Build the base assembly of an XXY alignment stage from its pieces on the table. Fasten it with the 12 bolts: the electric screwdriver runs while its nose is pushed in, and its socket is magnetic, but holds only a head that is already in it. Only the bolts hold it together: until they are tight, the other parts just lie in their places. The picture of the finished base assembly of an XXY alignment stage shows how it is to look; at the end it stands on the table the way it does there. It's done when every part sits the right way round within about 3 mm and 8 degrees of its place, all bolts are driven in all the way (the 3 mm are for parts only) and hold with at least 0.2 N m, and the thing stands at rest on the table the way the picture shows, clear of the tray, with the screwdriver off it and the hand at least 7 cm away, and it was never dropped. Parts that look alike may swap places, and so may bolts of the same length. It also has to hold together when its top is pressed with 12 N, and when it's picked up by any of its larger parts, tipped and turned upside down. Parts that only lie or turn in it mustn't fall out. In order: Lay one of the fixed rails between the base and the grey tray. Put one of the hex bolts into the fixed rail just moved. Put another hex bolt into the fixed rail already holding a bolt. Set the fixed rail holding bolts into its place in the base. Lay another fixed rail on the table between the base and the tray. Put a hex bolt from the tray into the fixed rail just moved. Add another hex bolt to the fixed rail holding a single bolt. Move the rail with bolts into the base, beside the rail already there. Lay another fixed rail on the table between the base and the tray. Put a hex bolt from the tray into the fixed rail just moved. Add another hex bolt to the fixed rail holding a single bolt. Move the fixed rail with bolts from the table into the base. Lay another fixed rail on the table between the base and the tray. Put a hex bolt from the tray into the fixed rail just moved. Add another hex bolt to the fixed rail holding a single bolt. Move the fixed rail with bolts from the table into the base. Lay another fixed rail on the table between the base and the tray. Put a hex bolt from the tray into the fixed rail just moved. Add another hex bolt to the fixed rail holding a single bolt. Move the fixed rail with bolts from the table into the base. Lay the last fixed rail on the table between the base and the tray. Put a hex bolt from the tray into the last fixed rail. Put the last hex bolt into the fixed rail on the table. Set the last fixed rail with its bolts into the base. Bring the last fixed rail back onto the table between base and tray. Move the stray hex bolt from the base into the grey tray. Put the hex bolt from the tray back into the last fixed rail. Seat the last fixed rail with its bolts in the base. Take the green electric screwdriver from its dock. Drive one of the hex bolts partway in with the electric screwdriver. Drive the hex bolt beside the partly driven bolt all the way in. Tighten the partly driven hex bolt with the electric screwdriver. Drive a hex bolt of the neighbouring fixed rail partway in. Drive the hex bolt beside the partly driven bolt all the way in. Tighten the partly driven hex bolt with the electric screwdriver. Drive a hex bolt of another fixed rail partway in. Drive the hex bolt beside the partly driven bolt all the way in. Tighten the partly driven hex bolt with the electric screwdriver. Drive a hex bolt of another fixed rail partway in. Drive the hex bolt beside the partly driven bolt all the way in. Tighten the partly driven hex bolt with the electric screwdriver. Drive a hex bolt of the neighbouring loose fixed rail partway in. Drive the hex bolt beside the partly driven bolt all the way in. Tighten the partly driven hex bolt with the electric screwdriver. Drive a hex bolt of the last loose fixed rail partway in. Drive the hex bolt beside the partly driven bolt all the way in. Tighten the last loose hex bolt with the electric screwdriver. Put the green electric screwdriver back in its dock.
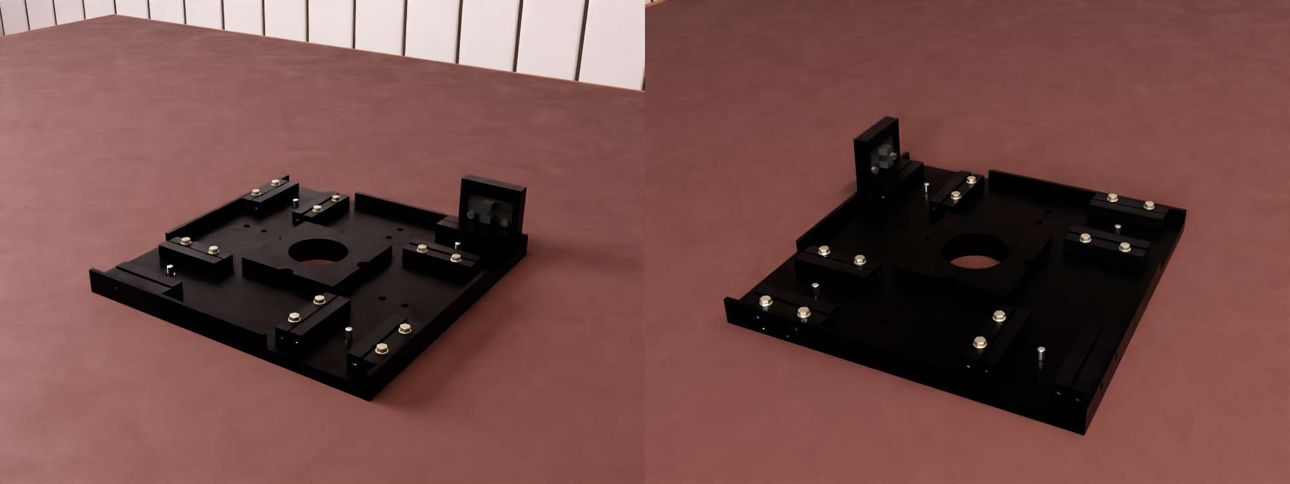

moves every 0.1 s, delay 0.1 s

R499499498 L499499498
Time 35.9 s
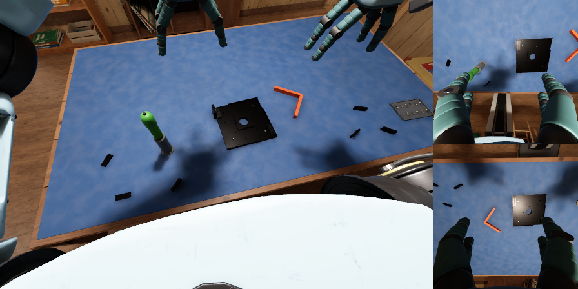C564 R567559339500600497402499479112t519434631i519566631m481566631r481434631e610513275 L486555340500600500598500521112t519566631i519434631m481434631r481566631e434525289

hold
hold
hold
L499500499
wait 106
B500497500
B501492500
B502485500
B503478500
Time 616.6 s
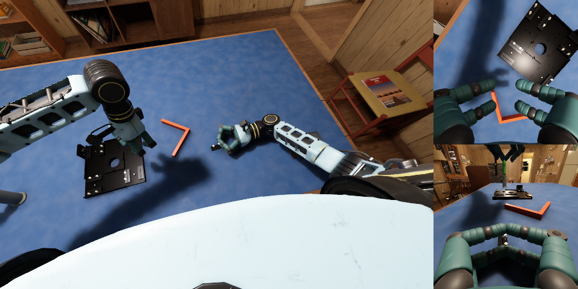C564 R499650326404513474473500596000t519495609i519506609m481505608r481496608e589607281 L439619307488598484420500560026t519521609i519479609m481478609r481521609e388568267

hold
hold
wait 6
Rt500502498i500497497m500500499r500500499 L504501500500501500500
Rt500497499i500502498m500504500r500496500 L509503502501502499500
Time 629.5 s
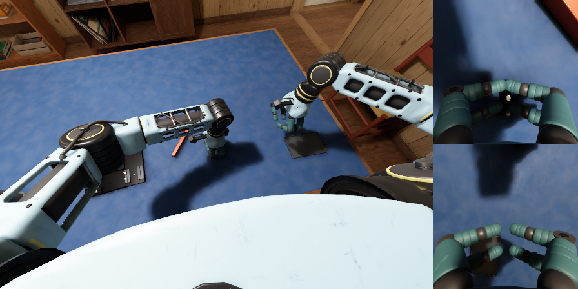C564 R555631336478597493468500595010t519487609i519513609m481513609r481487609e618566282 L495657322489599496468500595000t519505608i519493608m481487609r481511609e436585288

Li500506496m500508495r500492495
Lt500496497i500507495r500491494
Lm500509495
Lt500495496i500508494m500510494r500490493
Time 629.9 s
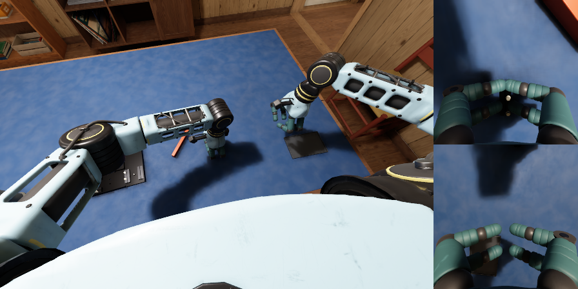C564 R555631336478597493468500595010t519487609i519513609m481513609r481487609e618566282 L495657322489599496468500595000t519505608i519494608m481487609r481511609e436585288

Lr500489493
Li500509494m500511493
Lt500494496i500509493m500511492r500488492
L500500498t500494495i500510492m500512491r500488491
L500498498
L500495498
L500491499
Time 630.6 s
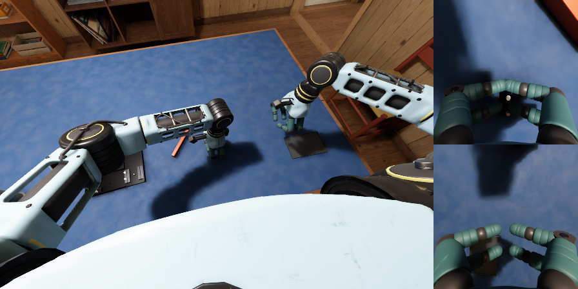C564 R555631336478597493468500595010t519487609i519513609m481513609r481487609e618566282 L495657322489599496468500595000t519505608i519494608m481487609r481511609e436585288

L499486499500499500500
L497482499500496500500
L494478499500493500500
L490475499500489500500
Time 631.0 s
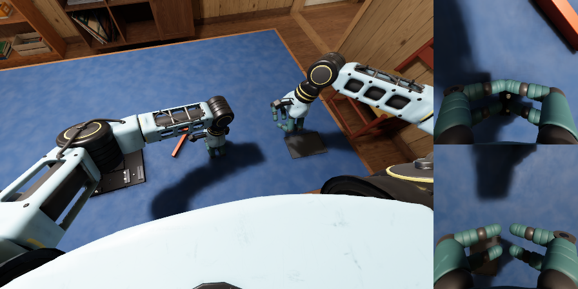C564 R555631336478597493468500595010t519487609i519513609m481513609r481487609e618565282 L495653322489599496467500594000t519505608i519494608m481487609r481511609e435584289

L486474500500485500500e485489503
L481475500500480500500
L478479501500476500500
L476483500500472500500
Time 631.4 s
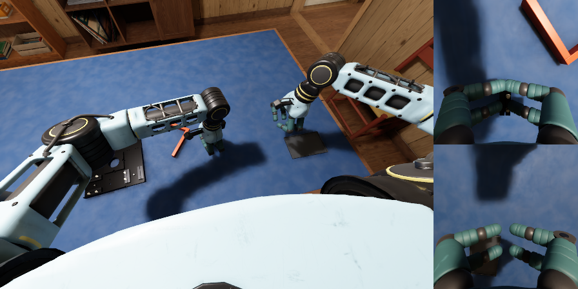C564 R555631336478597493468500595010t519487609i519513609m481513609r481487609e618565282 L492646322490599495454500589000t519505608i519494608m481487609r481511609e431581289

L475487500500470500500
L474492500499469500500
L473496499499469500500
L474498500499468500500
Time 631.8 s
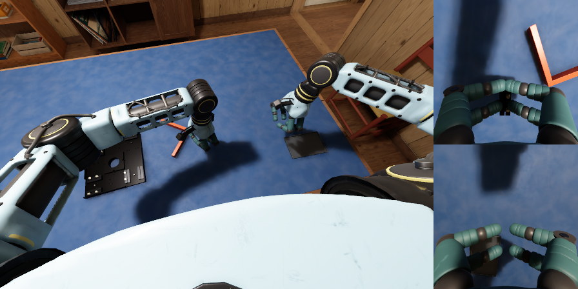C564 R555631336478597493468500595010t519487609i519513609m481513609r481487609e618566282 L484641322492599492426500567000t519505608i519494608m481487609r481511609e422581287

L474500499500468500500
L473500500500468500500
L472500500500469500500
L472500500500469500500
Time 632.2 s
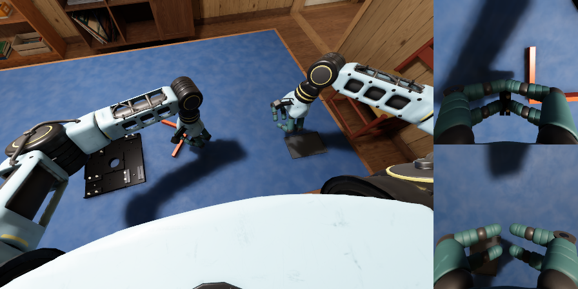C564 R555631336478597493468500595010t519487609i519513609m481513609r481487609e618565282 L476641322496599490408500539000t519505608i519494608m481487609r481511609e415582284

L473500500500469500500
L473499500500469500500
L473499500500469500500
L473499500500469500500e480499488
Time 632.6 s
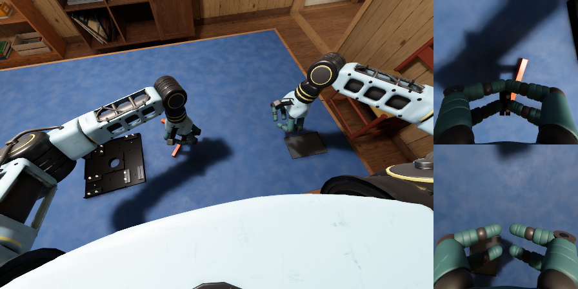C564 R555631336478597493468500595010t519487609i519513609m481513609r481487609e618565282 L468641323500599489400500506000t519505608i519494608m481487609r481511609e409584279

L473500500500469501500
L473500499499468500500
L473500499499468500500
L473500499500468500500
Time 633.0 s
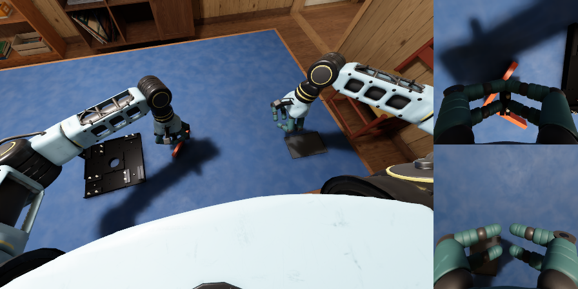C564 R555631336478597493468500595010t519487609i519513609m481513609r481487609e618565282 L461641323503599489403500477000t519505608i519494608m481487609r481511609e404583276

L473499499500469500500
L473499498500469500500
L473499498500469500500
L473499498500469500500
